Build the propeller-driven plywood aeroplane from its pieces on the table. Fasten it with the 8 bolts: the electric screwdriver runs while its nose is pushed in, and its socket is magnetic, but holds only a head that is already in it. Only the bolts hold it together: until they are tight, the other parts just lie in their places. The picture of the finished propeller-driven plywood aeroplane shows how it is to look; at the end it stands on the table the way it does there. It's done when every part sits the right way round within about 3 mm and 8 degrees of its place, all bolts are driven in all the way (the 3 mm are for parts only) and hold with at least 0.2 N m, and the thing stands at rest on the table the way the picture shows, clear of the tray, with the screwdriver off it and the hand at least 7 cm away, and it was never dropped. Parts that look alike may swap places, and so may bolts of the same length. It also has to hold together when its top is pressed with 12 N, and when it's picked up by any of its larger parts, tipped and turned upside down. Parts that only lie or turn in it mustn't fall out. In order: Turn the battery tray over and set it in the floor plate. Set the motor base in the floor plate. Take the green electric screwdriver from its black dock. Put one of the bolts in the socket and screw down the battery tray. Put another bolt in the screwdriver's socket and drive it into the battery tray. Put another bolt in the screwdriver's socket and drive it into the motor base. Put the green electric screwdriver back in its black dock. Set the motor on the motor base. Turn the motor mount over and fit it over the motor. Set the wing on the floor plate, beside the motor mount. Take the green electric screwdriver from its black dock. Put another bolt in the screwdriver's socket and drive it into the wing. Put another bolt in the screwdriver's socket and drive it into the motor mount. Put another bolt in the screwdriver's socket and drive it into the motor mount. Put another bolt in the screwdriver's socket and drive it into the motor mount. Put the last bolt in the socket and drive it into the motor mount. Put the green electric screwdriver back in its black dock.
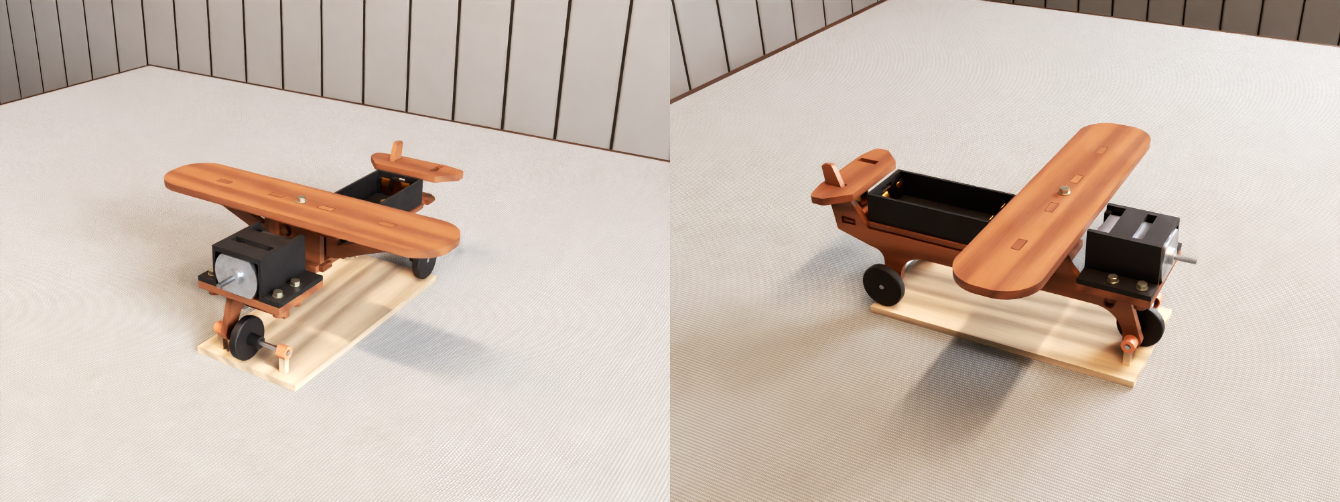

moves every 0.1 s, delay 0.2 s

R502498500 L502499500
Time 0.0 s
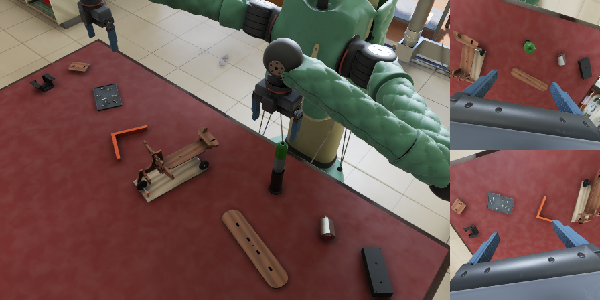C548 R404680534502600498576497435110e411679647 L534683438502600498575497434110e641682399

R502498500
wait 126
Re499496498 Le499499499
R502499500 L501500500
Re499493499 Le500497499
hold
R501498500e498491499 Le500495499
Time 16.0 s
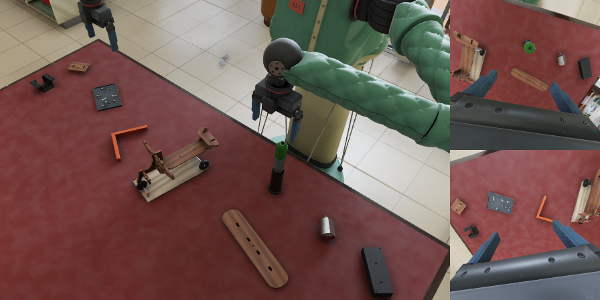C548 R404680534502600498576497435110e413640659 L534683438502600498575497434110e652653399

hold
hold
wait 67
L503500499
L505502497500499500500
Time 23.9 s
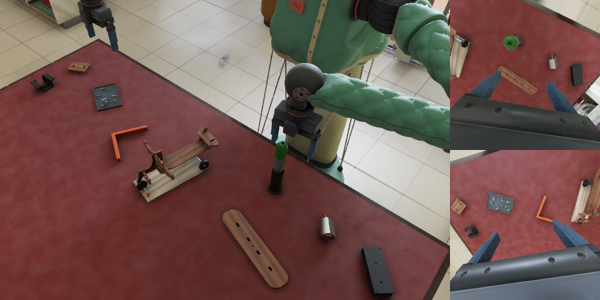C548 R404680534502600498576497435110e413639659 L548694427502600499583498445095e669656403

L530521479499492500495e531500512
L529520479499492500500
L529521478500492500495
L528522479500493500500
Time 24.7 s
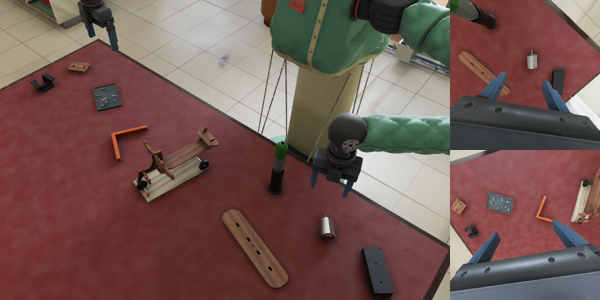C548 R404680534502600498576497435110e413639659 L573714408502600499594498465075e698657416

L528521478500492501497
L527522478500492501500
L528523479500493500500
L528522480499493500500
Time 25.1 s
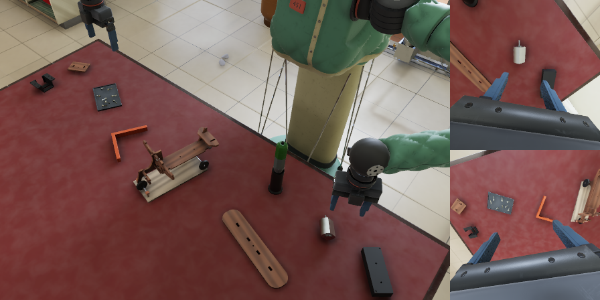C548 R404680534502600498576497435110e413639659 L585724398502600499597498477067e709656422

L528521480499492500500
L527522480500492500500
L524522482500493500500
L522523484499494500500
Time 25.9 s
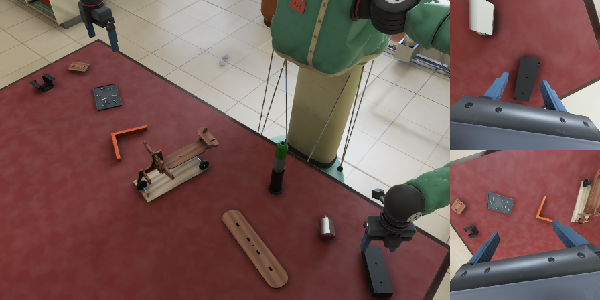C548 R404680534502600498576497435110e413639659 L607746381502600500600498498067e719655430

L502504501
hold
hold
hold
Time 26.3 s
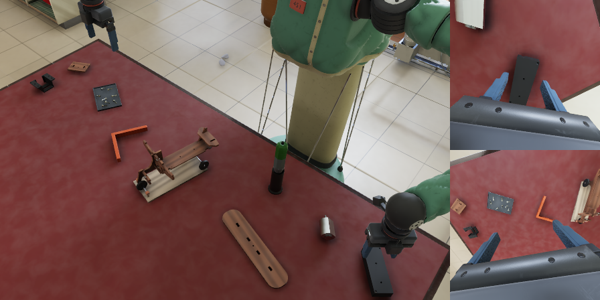C548 R404680534502600498576497435110e413639659 L608750381502600500600498498067e719655430

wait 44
L500499501
L501502500
L501507499
L500512499
L500516499
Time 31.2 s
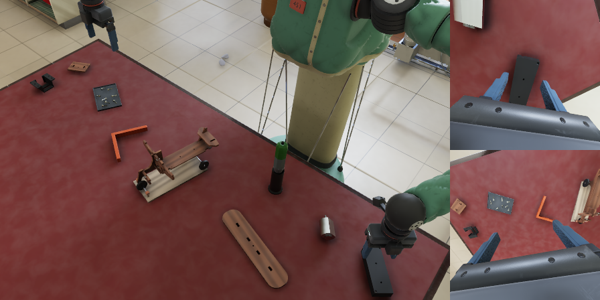C548 R404680534502600498576497435110e413639659 L608751381502600500600498498067e719655430

L501516500
L501514501e492504494
L500509501
L499503500
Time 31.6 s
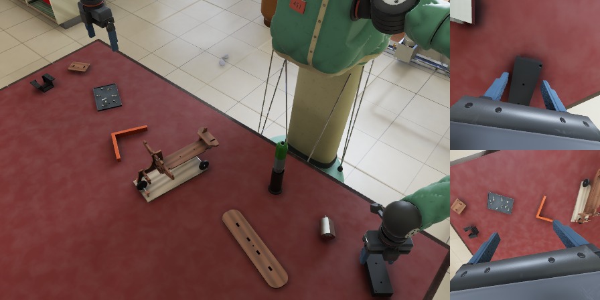C548 R404680534502600498576497435110e413639659 L609758380502600500600498498067e718658429

L500500501
hold
L500499501500500500472
L500499501
hold
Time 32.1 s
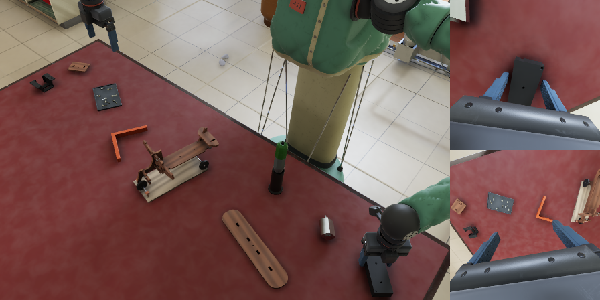C548 R404680534502600498576497435110e413639659 L608760380502600500600498498067e717658428

hold
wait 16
R500498501 L500497501
R501494501 L500494501
R503491500 L499488502500499500500
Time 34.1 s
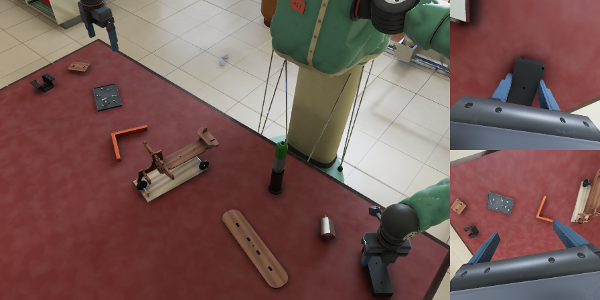C548 R404680534502600498576497435110e413639659 L608760380502600500600498498050e717658428

R507488496498500498500 L494482504502495502500
R513488489495500495494 L488476507504491504500
R522491481493500492500 L478473512507486506500
R530494474491500490488 L469471516510481508500
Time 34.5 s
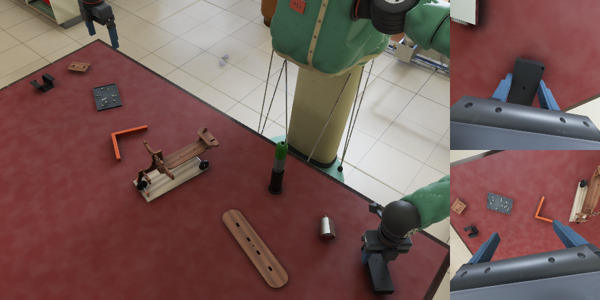C548 R406677533503600497576496435110e413638658 L607756381501600501600499501050e717657429

R534497470489500488500 L465471518512478508500
R535498469488500487495e495503485 L465470520513477508500
R535499469488500487500 L467470522515477508500
R538498467488500486495 L466470522516477507500
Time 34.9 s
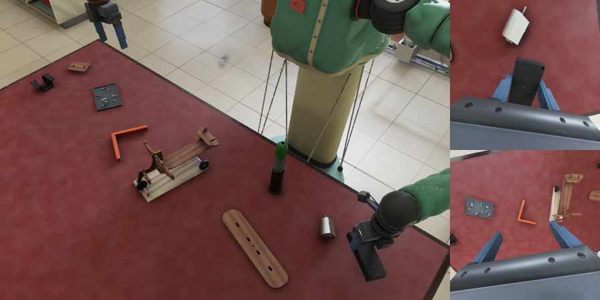C548 R418674521518597484574476437098e411639654 L595745387488598513595507529050e716657427

R537500469489500487500e495508482 L466472520516478506500
R537499468488500487495 L464470520518479505500e487507490
R536498467488500487500 L466470519519480504500
R536498467488500486495 L466468518519480504500
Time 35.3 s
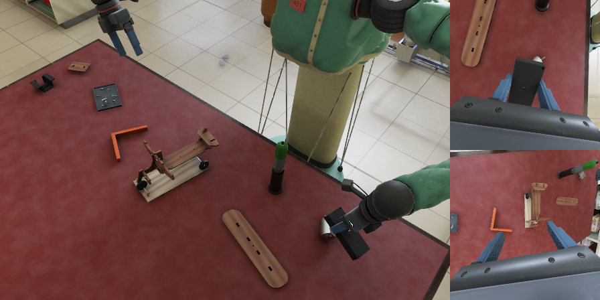C548 R434674507536588469567452443088e410641649 L580732396471591528578506562050e713657425

R534500468488500486500 L465472519520480503500
R533499468488500487495 L464472519521481502500
R533498469488500487500e496516477 L464471518522483501500
R535498469487500487496 L463469517523484501500e479508488
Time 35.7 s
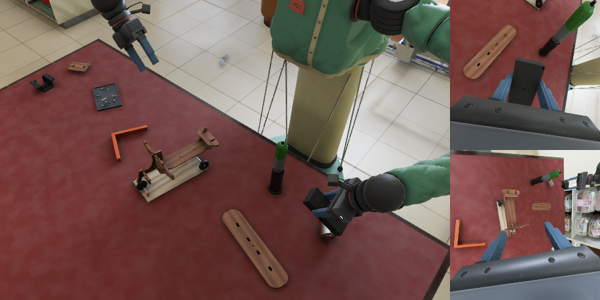C548 R450674491553572455555431453078e408646641 L564720404455579542556487582050e708658422

R534498470487501487500e497521475 L464470517523484500500
R535499470488501486500 L464471518525485499500e478514488
R534494470488500487500 L465468516525487499500
R535495471488500487500 L464469517525488499500
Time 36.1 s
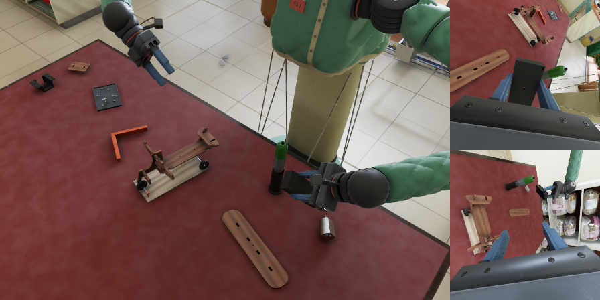C548 R465674477565552444539414466069e406654632 L548708412443562554534458584050e701661418

R534497471488500487500 L466471518525489498500
R532498470488501487503 L467469520526490498500
R532497470488501487500e508544463 L468469521526491497500
R533496472489500487500 L468469521527493497500
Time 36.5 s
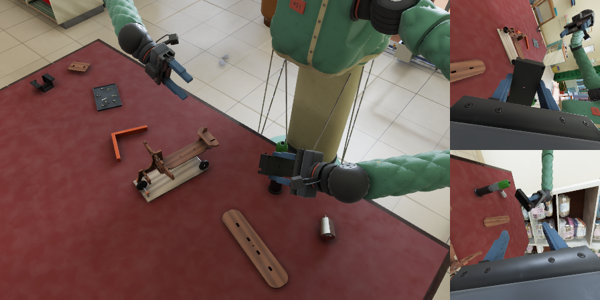C548 R482672462573525437519403484069e407670616 L530693420432538563516424563050e691665413

R530496475491500490495 L468468519527494497500e471510489
R527497478493501492500 L469468517527495496500
R524496482495501495500 L471470516524497497500
R519497487497500498500e507512476 L476476513520498498500
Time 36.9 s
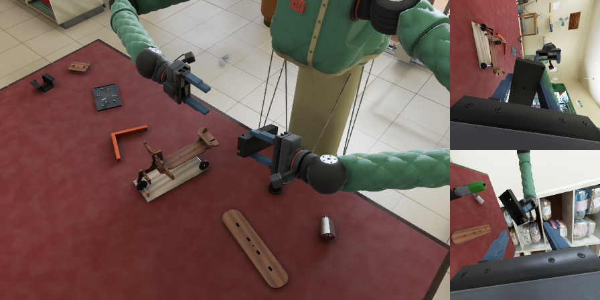C548 R494671450576505435504400497072e410684605 L518682428427517566507406533050e683668410

R513498492 L484484509514499498500
R508499496 L491490505508500499500
R503499499 L496494503
hold
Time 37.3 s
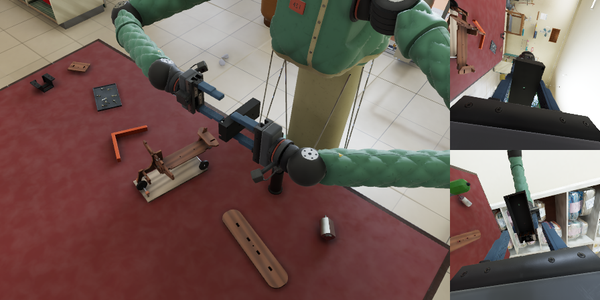C548 R503670443576498434499400502067e413689595 L507671433425499566502400501050e673672407

hold
hold
hold
hold
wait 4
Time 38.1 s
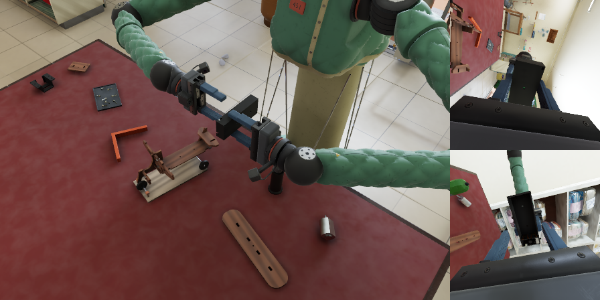C548 R503670442575498434499400502067e413689595 L506670433425499566502400500050e673672407

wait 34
R502498501
R504497500
R508497497499501499500
R512497493
R516497489
R516497488
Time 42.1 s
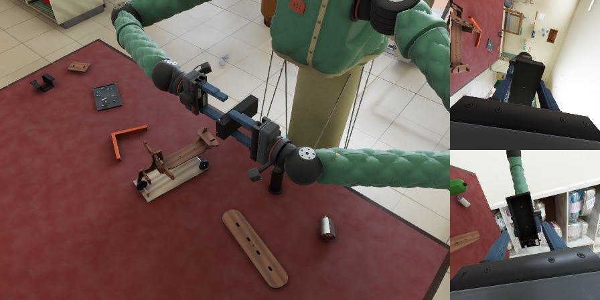C548 R505670441575497434498400502067e413689593 L506670433425499566502400500050e673672407

R513499491
R508498495
R504497499
hold
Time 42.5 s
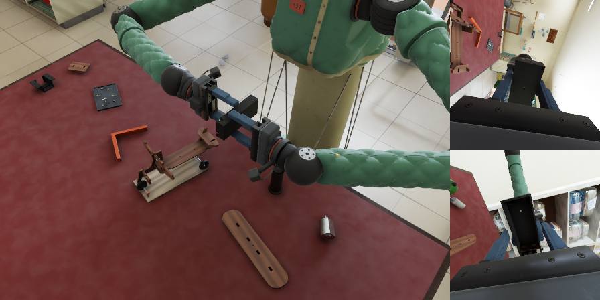C548 R512670436575497434498400503067e414688586 L506670433425499566502400500050e673672407

hold
R500498502500500500472
hold
R500499501
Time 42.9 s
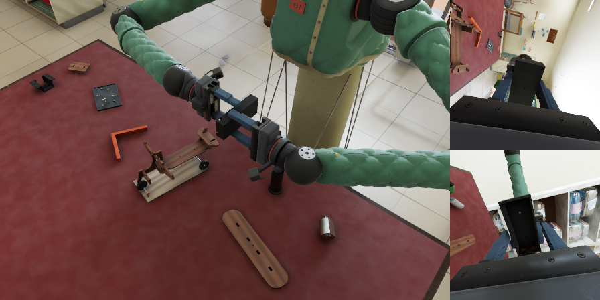C548 R513669436575497434498400503067e414688584 L506670433425499566502400500050e673672407

Re502503496
hold
L500499502
hold
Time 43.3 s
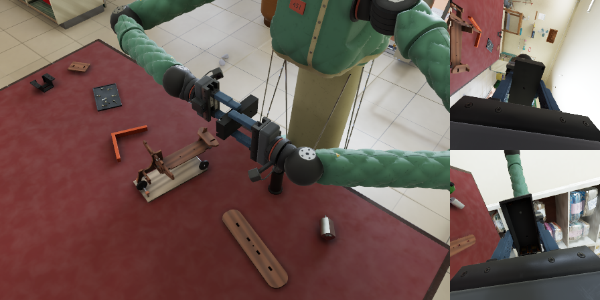C548 R513669435575497434498400502050e414687584 L506670433425498566502400500050e673672407

hold
hold
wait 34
L500499502500500499517
hold
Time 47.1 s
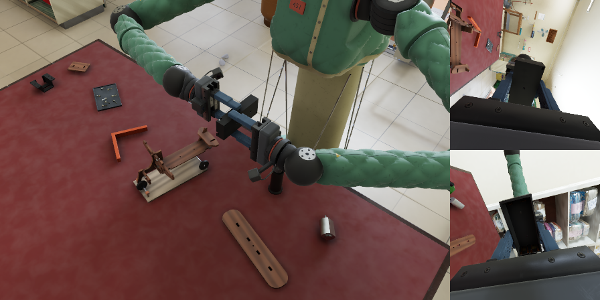C548 R513669435575497434498400502050e414687584 L506670433425498566502400499050e673672407

L500499502499500500500
hold
hold
R499499503 L502499500
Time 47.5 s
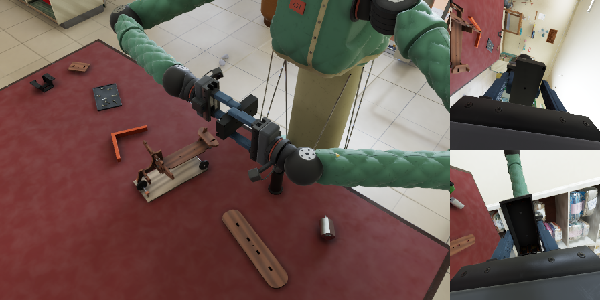C548 R513669435575497434498400503050e414687584 L506670433425498566502400500067e673672407

R498499504 L505500498
R496499505 L509499494
R495499506 L513499491
R492502509501500501500 L516500489499500499500
R490505511504500503500 L518501490497501499503
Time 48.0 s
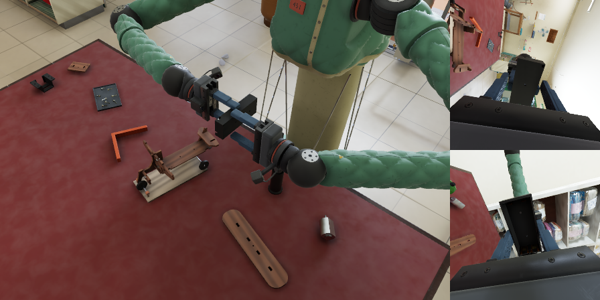C548 R512669436575497434498400503050e414687586 L508671431425498566502400500067e675672407

R488511512508500507500 L517503495493503498500
R485519513513500511500 L516505500488506496497
R482526516517500515500e487443507 L515508507483509494500
R480531519520501518500e491452505 L514510513480510493492
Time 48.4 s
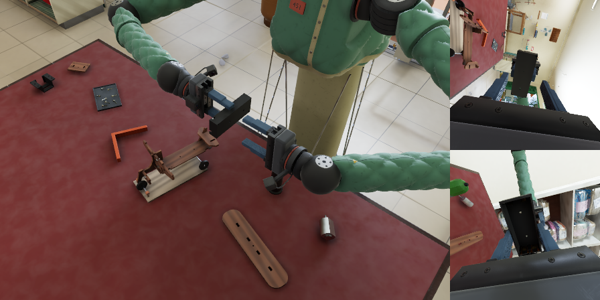C548 R507673440575505434503400496050e411680591 L516672427426503568500400505070e681669409

R478535520522502519500 L514512516478512493500e490483494
R477535520522502519500e497454496 L514512517477514493500
R476533520521502520500 L515510516477515492500
R476536521521502520500 L516512516478515492497
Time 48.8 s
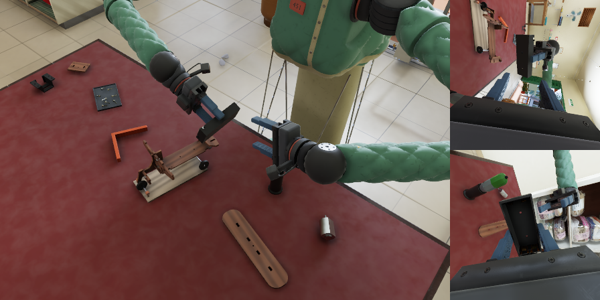C548 R499688447568541439527409468050e406656595 L522677431439530573494406534062e681661408

R477534521521503520500e504463481 L516511515478515492500
R479532521521503520500 L515510514478515493500e481489492
R478532522521503520500e507470473 L516510515477515493500
R478530522520503520500 L515507514477513494500e484486495
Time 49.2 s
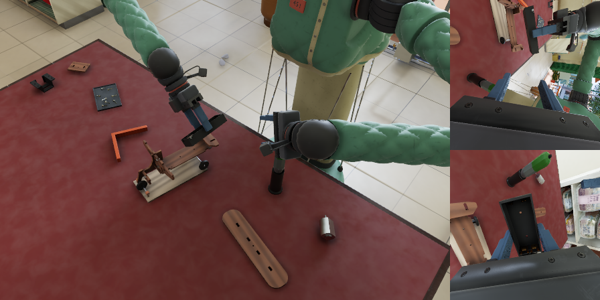C548 R488704456549575455548434442050e406638592 L529683437460560569495423564059e677654406

R478529522519503520500 L514508514476512495500
R479532521519504519500 L515513513475512495503
R482528516515503515500 L514510511476512495500
R486526512511502512500 L514509512476512494500
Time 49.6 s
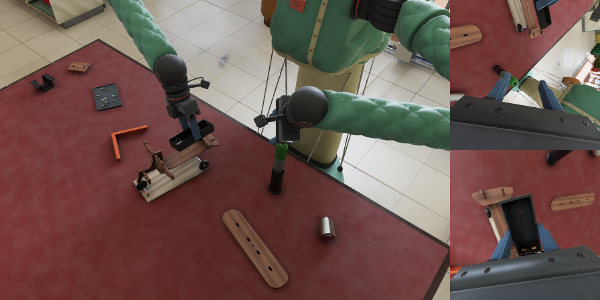C548 R477719465520596480559472425050e409625582 L536688442479584549505450587059e673648404

R492524509507501507500 L513509511478511494495
R498520505503500503500 L512510509481510494500e481492495
R500517502 L510509507485508495500
R501514502 L507508506489506496500
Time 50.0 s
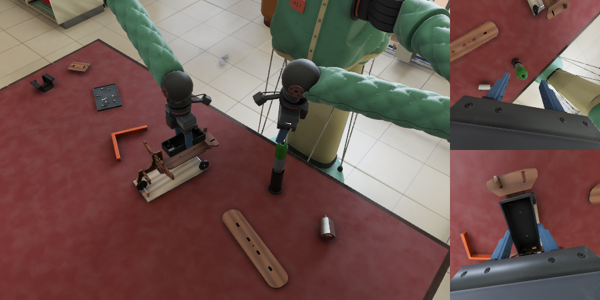C548 R470731470502600497559496419050e412623572 L542693446493598519519483597062e667644402

R501511502 L504507504494504497500
R501506502 L501505503
R501502502
hold
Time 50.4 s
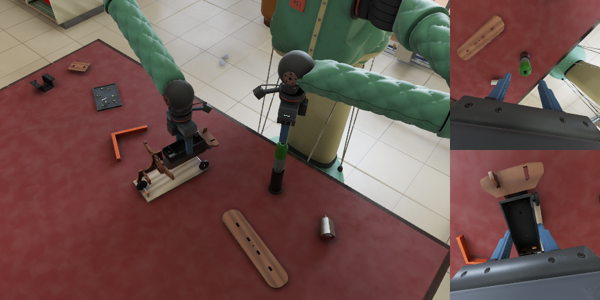C548 R470738471501600497559497419050e412627570 L546697447500600502528498596057e662642401

L500498502499500500500
hold
hold
hold
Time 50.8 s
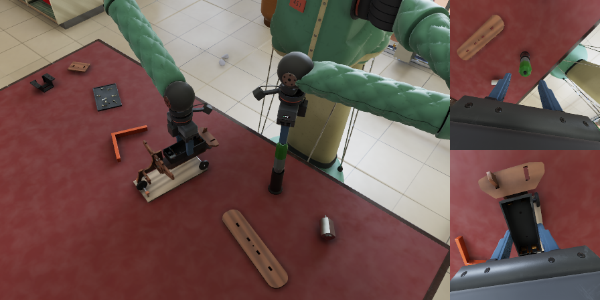C548 R470739471501600497559497419050e412627570 L546698447500600502528498596057e662642401

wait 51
R500499501
R500501501
R499502500
R499503500
